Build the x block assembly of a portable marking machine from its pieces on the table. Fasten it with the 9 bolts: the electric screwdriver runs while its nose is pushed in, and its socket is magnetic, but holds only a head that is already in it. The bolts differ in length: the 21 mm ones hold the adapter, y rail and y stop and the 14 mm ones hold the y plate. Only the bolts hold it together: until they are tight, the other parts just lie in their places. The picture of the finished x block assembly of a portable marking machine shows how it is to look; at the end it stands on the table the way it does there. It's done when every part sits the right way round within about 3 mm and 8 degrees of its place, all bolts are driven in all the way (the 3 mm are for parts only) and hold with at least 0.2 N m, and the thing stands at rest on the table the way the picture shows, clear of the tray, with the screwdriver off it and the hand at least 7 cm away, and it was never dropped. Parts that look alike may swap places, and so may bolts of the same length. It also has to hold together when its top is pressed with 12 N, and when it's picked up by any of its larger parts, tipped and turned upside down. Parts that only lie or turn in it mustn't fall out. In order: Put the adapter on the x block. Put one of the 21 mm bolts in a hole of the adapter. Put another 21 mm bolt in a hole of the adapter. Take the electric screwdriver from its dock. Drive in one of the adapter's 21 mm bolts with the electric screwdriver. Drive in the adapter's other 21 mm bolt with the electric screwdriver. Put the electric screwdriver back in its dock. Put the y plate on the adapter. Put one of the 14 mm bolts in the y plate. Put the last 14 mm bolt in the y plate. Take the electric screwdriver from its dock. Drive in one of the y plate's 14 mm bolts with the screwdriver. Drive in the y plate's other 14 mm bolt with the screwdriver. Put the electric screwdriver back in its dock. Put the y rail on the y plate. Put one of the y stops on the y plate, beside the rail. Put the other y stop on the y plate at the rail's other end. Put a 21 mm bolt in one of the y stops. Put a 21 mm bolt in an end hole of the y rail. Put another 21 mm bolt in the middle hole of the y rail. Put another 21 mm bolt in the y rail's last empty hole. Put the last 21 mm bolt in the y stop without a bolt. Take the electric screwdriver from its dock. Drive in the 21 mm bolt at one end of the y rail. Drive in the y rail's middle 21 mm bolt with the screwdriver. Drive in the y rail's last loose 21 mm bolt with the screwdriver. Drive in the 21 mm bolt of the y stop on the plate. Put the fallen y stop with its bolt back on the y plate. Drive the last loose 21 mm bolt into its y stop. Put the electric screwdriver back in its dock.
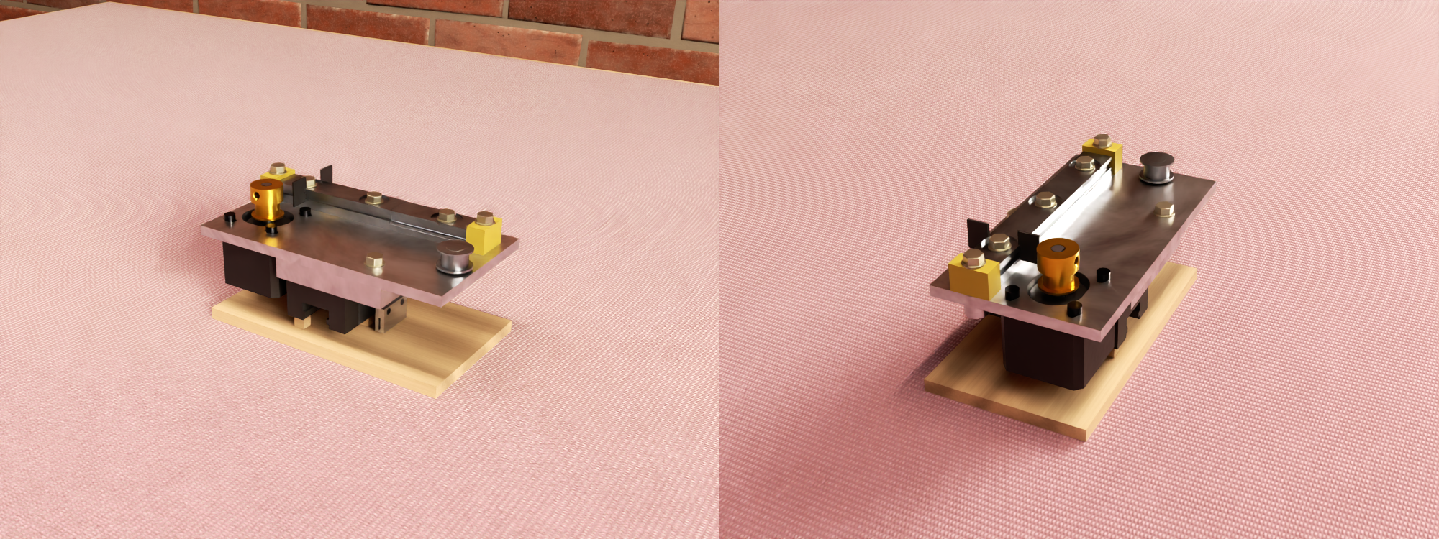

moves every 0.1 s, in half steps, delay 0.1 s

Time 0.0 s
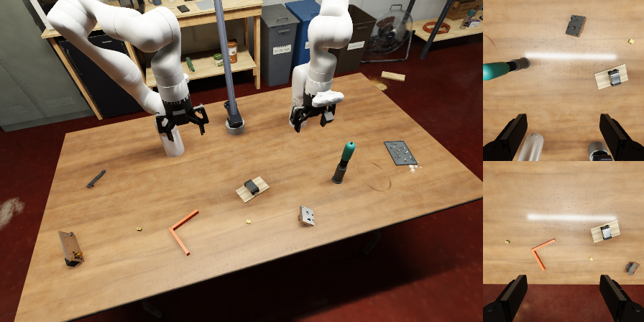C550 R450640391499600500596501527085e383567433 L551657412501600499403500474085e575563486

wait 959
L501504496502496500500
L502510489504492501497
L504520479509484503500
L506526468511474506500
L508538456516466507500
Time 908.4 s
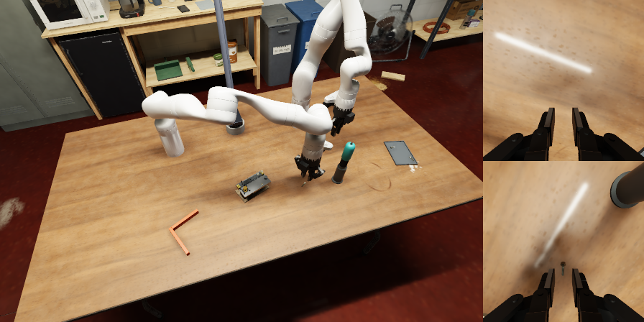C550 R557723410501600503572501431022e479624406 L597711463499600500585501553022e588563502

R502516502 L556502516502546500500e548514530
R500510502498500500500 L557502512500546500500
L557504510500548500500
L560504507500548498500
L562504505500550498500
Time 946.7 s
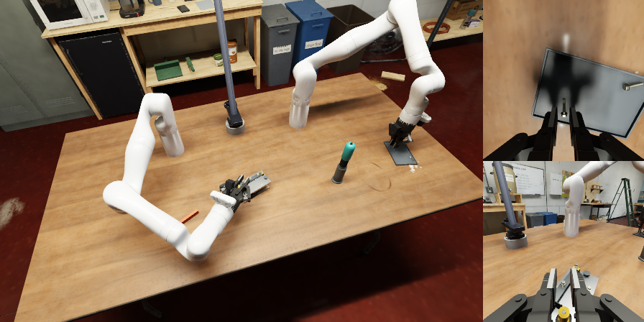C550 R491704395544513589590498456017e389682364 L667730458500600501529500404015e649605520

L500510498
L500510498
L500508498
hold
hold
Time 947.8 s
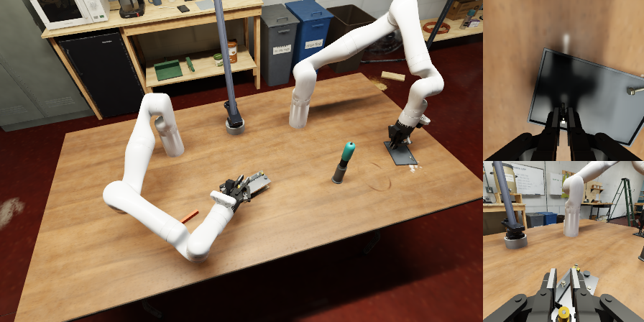C550 R491704395544513589590498456017e389682364 L668732457500600501530501405008e650607519

L502502500
hold
hold
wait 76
L500498498
L500492498
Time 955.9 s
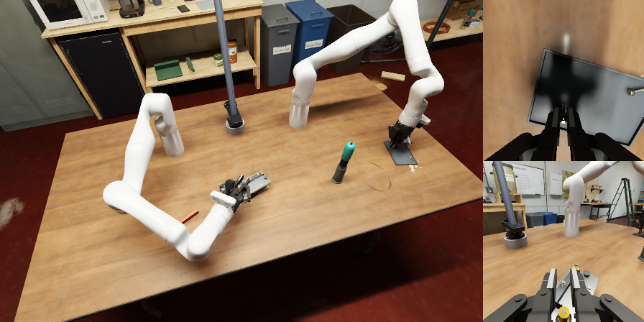C550 R491704395544513589590498456017e389682364 L668732457500600501530501405008e650607519

L500482498e497496507
L502474498
L494466499500504500500
L485458497500508500500
L470450493500516500500
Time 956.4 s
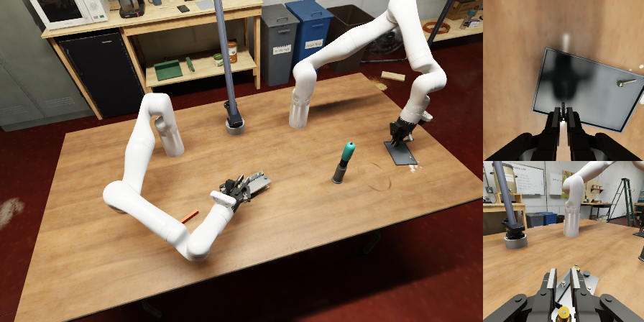C550 R491704395544513589590498456017e389682364 L667726457501600501528500404008e649605521

L458446491500524500500
L443444486500534500500
L432448482500540500500
L421452480500544502500e477474498
L417454478502546502500
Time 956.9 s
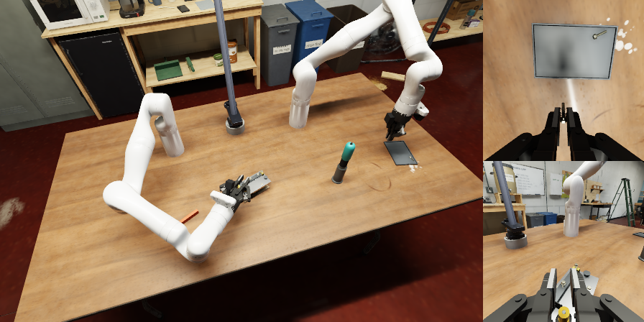C550 R491704395544513589590498456017e389682364 L653712453501600500500500400008e641595522

L413460479502548500500
L410464476500548500500
L410470476500550502500e491490481
L410472472500550502500
L408476472500552502500
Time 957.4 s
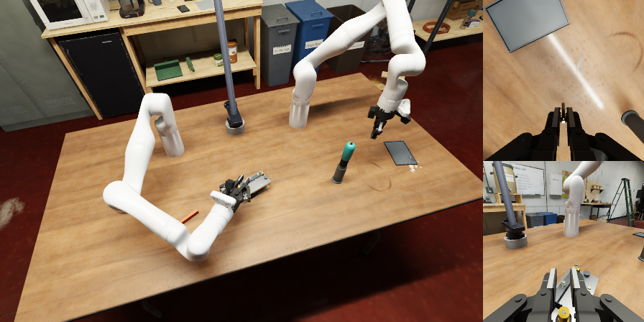C550 R491705395544513589590498456017e389682364 L630702446501600500457500410008e636589518

L404478475500552502500
L404484473500552502500
L403488471500554500500
L408492472500554500500
L408498474500554500500e506512430
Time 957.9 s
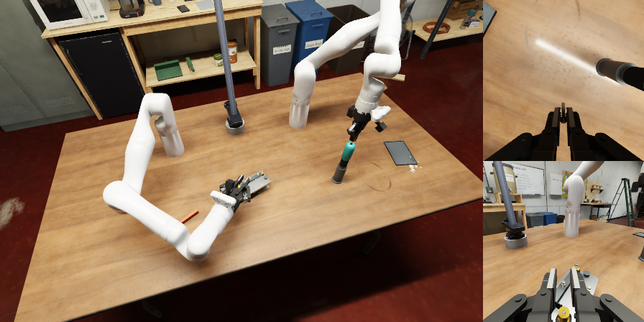C550 R491704395544513589590498456017e389682364 L604697438501600499419501441008e634587507

L410506474500554502500
L408512474500554502500
L408516476500554502500
L410518476500554500500
L410522476500552500500
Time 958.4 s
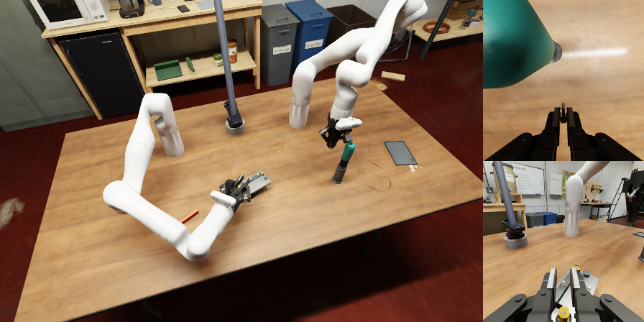C550 R491704395544513589590498456017e389682364 L580700431500600499401500487008e634591485

L410526474500550500500
L410532476500550502500
L409534478498550502500
L411540479498548500500
L415542477498546500500
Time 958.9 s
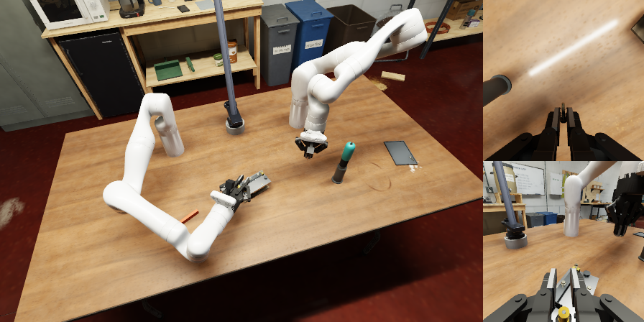C550 R491704395544513589590498456017e389682364 L556708425500600499406500533008e625598457

L420546476500544500500
L423548477500542500500
L431548480498538500500e448550426
L447546485498530500500
L465544488498520500500
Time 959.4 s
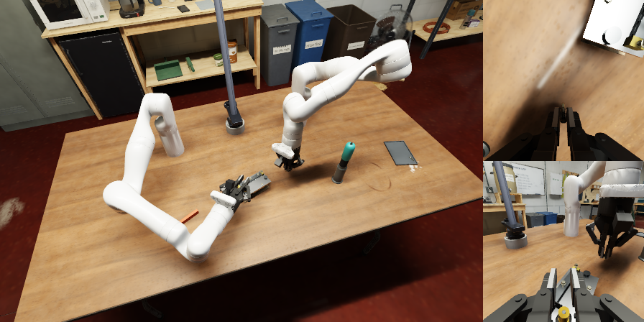C550 R491704395544513589590498456017e389682364 L536720419500600500425500566008e610610433

L478540492498514502500
L491536496
L498530500
L500526502500500500500
L500520502
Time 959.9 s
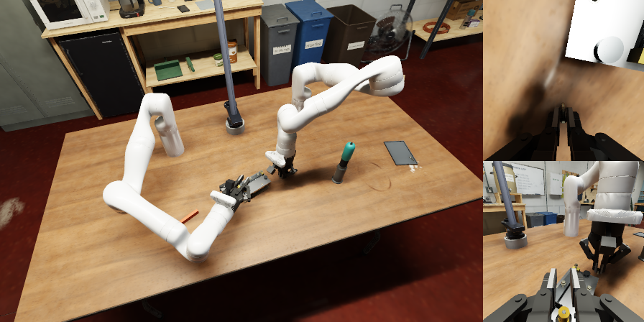C550 R491704395544513589590498456017e389682364 L532730417499600499431500572008e604618425

L500512500
L502508500
L500504498
L500504500
hold
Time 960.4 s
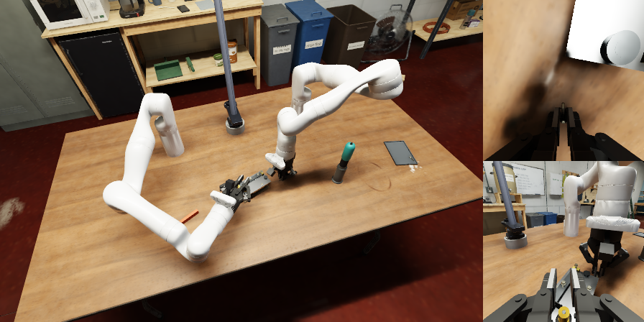C550 R491704395544513589590498456017e389682364 L532733417499600499431500572008e604620424

hold
hold
hold
hold
L500502500500500500506
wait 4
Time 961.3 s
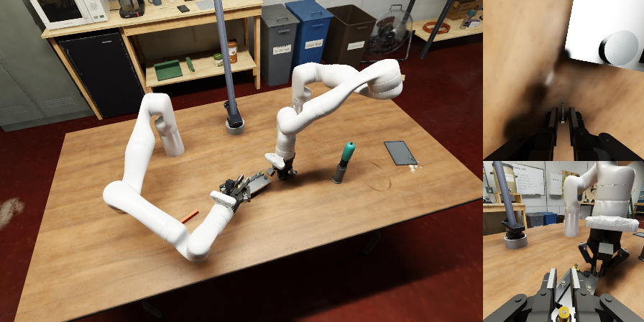C550 R491704395544513589590498456017e389682364 L532733418500600499431500572014e603620424

hold
L502500500500500500508
L500492500
L500480500
L500466500
L500458500e509480515
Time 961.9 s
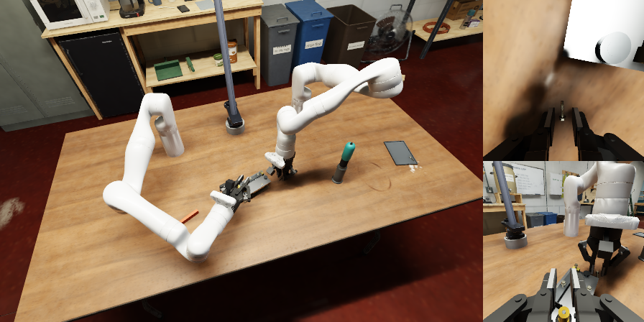C550 R491704395544513589590498456017e389682364 L532731418500600499431500572022e604618424

L498462500
L498476500
L500488500
hold
hold
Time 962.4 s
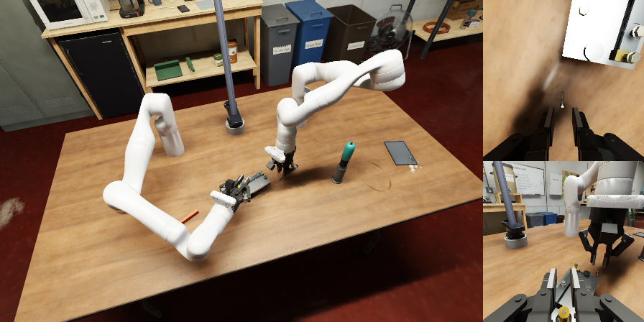C550 R491704395544513589590498456017e389682364 L532723418500600499431500572022e605614427

hold
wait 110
R502500500 L500498502
R507500503494500503500 L505496507500498500500
R514498508489500506505 L513494514500496500500
R523498514479500510500 L527490526500492500500
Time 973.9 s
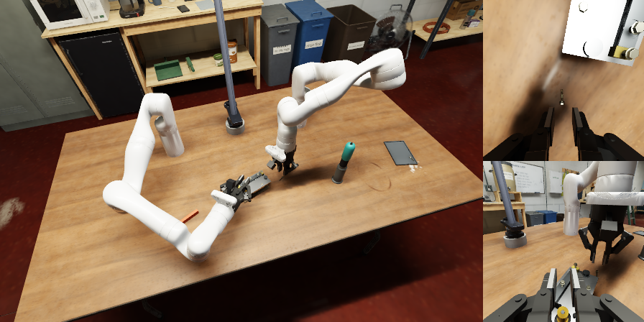C550 R492704395543516589590498456017e389681364 L533723419500600499430500571022e605614428

R532502521472500515500 L538486540500490500500
R545500526463500519500 L552480552500486500500
R554504531453500523500 L560478562500482500500
R559510534448502526500e557370502 L565478566500480500500
R561514536448504528500 L569480565500480500500
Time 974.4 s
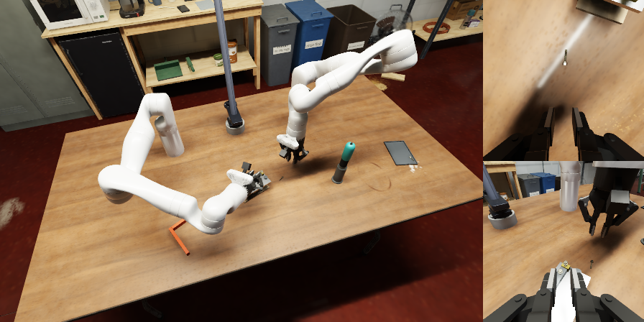C550 R503705402538549578590498457023e396660362 L545718431500600499422501562022e614606439

R559516534450508529500 L572482562502480502500e567476588
R558516530450512527500 L577486557502478500500
R556522529452516527500e605346566 L581488556502478500500
R554524529454518529500e624342591 L583488554500478500500
R549526526458520528500e632358612 L583490546500478500500
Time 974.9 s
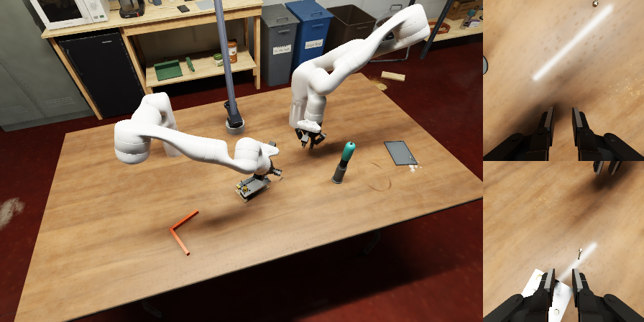C550 R518710411525585545586501450022e419624371 L565714448500600499411501546022e630598464

R545524524460522526500e632384625 L580492538502478500500
R543524523464522525500 L581494534502478500500
R543526525466520526500 L585494531502478500500
R538534518470516524500 L591494530502476500500
R531538517475512519500 L594492526500476500500
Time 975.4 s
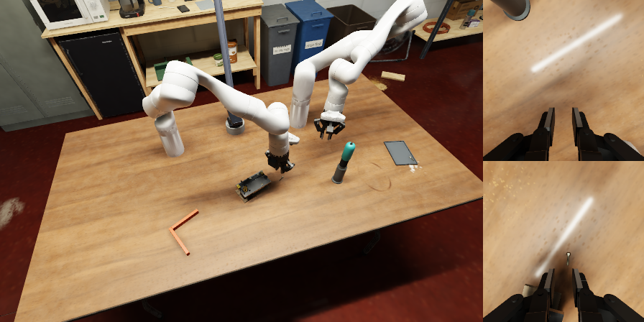C550 R530718418508599512575502434022e452600400 L587711457500600499404500527022e644599497

R519538507482510513500 L593494520500476500500
R510534508491506508500 L592496514500474498500
R505524503 L591498510502474498500
R500518502 L592500506502476498500
R500510502 L593504499500476498500
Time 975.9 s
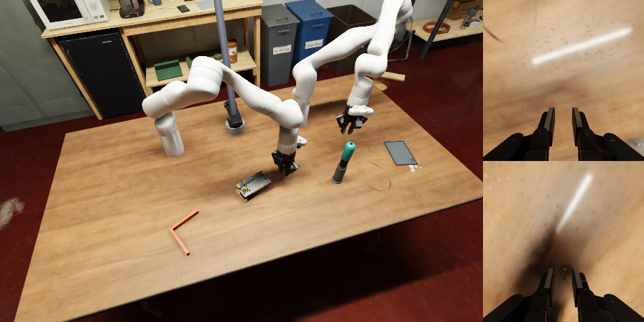C550 R533726419500600501571501430022e468603411 L611710462499600499400500504022e649606527

L592508494500476498500e510530535
L593510487500476498500
L593508485502476498500
L592508479502476498500
L593506473500478498500
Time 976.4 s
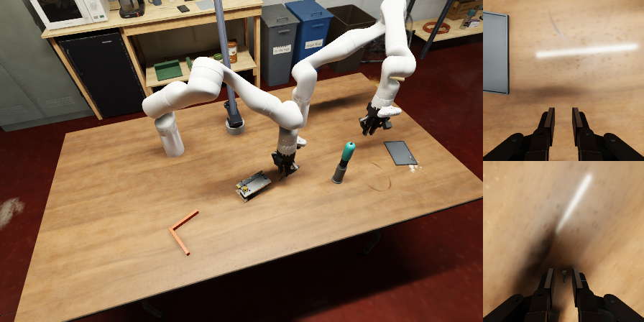C550 R533727420500600501571501430022e468604411 L636712460500600499402500482022e651613536

L594510469500478498500
L597512462500478498500
L592514459500480500500e524532463
L588514460500480500500
L582516459500480498500
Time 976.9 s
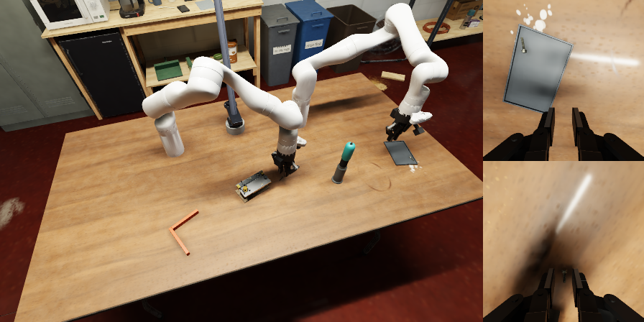C550 R533727420500600501571501430022e468604411 L661715452499600499407499463022e656620531

L580518457500482498500
L568524459500484498500
L552530462500488498500e517534458
L534532472500492498500
L521532484
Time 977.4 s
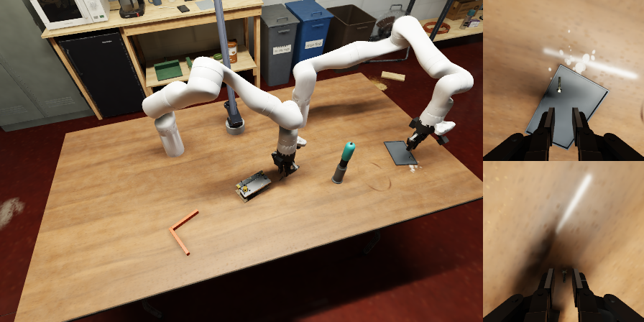C550 R533727420500600501571501430022e468604411 L679722442500600500413499450022e661628519

L511524492500498498500
L501518496
L498508498
hold
hold
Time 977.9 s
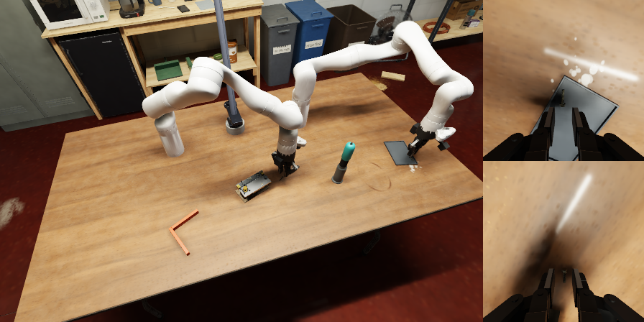C550 R533727420500600501571501430022e468604411 L680727441500600500414500449022e663632516

hold
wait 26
R500500500498500500496
R500502500
R500504500
R500510498
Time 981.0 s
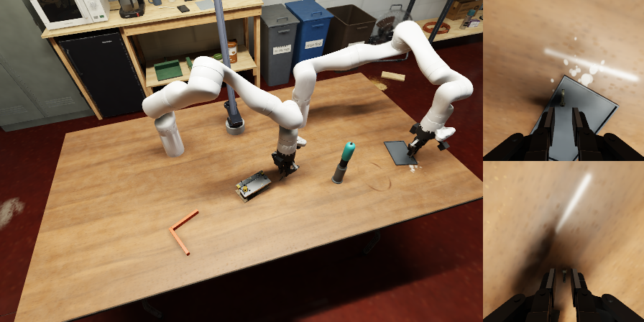C550 R533727420500600500571500430018e469604411 L681726441500600500414500449022e663631516

R502518500
R502518500
R502516500
R502512500
R500512502
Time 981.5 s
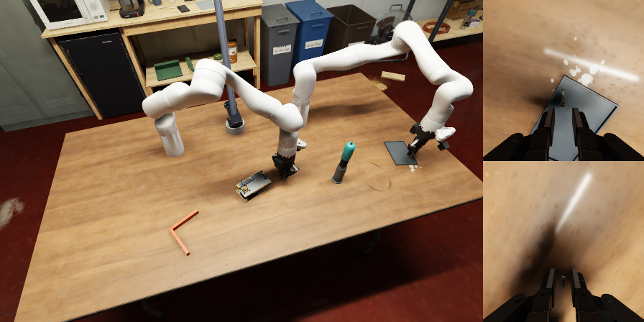C550 R534730419500600500571500430018e470606411 L681726441500600500414500449022e663631516

R500508500
R500506500
hold
R500502502500500500482
hold
hold
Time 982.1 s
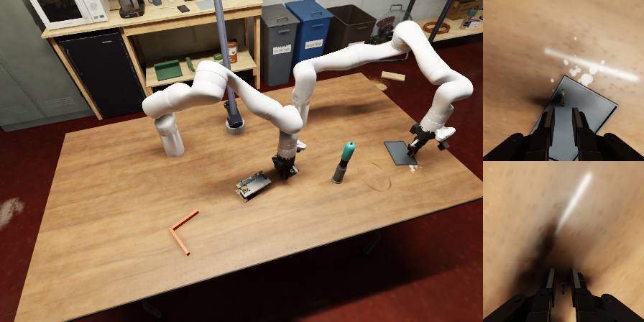C550 R534732420500600500571500430018e471607410 L681726441500600500414500449022e663631516

hold
hold
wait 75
R500500500
R500494500
R498484500502500500500
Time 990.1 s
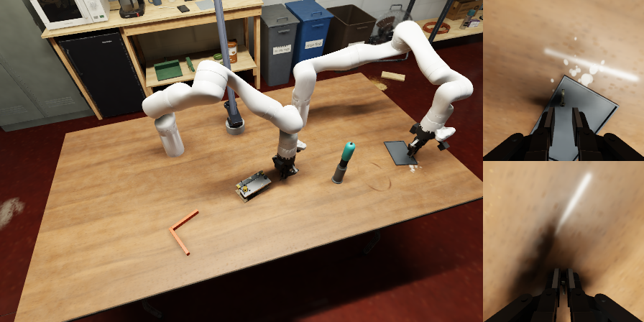C550 R534732420500600500571500430008e471607411 L681726441500600500414500449022e663631516

R494470499
R487456498505500495500
R483442497510500490500
R476428488518500485500
R465422484525498479500
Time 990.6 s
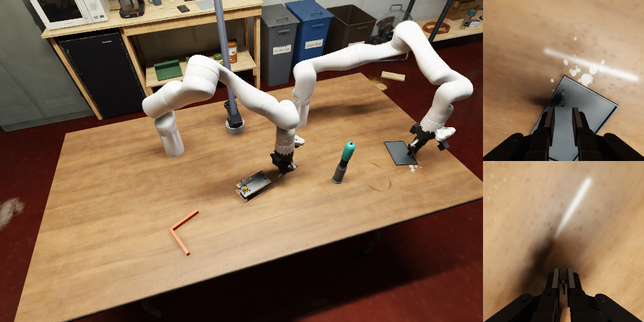C550 R532723420504600504571500430008e464601409 L681726441500600500414500449022e663631516

R456424481530498474500
R454428480534498472500
R449436479535498469500
R446444473537498469500
R444452473541498466500
